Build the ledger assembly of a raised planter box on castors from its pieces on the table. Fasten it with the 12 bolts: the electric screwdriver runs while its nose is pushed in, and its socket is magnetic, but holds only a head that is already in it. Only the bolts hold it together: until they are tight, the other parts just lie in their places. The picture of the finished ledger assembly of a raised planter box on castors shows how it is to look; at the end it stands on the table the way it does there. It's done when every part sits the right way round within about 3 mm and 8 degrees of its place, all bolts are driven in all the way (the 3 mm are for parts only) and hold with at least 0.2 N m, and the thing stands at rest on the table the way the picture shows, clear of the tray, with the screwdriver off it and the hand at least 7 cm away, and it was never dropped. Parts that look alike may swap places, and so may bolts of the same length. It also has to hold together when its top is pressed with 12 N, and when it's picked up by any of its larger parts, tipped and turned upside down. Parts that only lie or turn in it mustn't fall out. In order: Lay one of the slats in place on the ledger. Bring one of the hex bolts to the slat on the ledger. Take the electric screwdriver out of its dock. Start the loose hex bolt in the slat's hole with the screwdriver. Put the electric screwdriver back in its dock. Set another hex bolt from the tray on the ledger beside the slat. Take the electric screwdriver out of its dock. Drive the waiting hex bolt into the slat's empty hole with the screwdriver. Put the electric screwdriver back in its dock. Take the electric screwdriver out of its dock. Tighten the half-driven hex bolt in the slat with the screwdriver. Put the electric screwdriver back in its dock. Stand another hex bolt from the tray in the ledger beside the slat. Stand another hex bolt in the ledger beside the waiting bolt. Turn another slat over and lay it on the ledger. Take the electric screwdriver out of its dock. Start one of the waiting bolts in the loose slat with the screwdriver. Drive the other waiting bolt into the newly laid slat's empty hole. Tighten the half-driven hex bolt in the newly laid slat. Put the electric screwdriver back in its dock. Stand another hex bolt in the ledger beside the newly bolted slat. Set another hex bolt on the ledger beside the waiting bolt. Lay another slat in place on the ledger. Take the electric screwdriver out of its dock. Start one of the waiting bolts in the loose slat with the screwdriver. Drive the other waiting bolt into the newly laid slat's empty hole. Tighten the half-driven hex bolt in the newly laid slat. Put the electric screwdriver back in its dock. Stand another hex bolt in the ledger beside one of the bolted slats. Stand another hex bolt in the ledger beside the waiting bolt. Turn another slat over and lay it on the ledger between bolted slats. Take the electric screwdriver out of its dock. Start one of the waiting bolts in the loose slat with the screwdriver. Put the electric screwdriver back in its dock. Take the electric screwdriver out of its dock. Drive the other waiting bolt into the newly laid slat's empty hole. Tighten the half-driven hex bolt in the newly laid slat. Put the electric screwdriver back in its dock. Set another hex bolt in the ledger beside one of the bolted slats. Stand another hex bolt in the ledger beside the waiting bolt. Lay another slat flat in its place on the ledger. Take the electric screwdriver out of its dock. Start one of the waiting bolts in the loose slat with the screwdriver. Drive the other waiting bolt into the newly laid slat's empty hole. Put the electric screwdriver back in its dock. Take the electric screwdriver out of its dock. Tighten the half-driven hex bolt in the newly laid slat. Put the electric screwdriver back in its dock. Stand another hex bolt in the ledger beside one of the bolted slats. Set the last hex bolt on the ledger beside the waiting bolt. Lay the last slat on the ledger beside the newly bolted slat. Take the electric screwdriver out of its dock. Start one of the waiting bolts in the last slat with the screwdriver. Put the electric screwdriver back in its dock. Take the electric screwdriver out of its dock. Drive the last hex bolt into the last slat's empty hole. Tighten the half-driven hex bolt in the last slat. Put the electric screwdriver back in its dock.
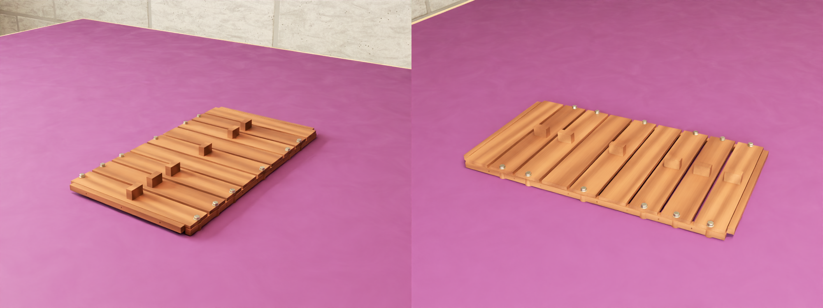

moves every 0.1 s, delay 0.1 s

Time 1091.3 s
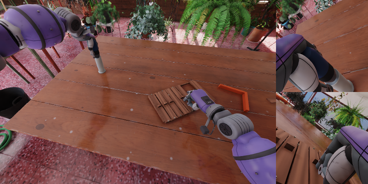C550 R564607335485584552475446580000t521544581i517547624m507544575r490540566e599584220 L440580399504600500504499400043t515483625i521422625m503427625r488425622e413525305 E513550

Lt501500500i500501500m501497500
hold
Lt500503500i500497500m500495500r500496500
Lm500496500
Lt500503500
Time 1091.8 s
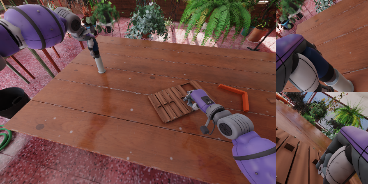C550 R564607335485584552475446580000t521544581i517547624m507544575r490540566e599584220 L440580399504600500504499400052t515487624i521420625m504420625r488419622e413525305 E513550

hold
L500496500
L500487500
L500476500
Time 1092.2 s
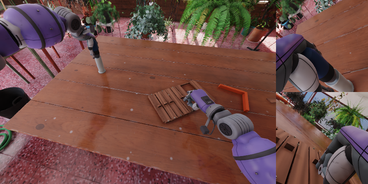C550 R564607335485584552475446580000t521544581i517547624m507544575r490540566e599584220 L440579399504600499504499400057t515489624i521417625m504417625r488417622e413525305 E513550

L500466499
L500461500
L500460500
L500464500
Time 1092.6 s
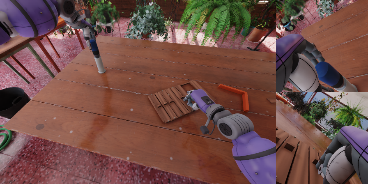C550 R564607335485584552475446580000t521544581i517547624m507544575r490540566e599584220 L440565399504600500504499400058t515489624i521417625m504417625r488416622e412520304 E513550

L500471500e503485501
L500482500
L500492501
hold
